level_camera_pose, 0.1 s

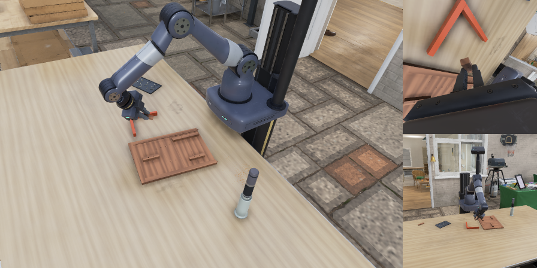R -172 789 950, 47 79 39, 9 -48 87, 14. Base. Camera 1641, 6 68 73, 100 -8 0
R457697488547579539509452587014 B500500500

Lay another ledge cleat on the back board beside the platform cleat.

R465699478556576533483472594001
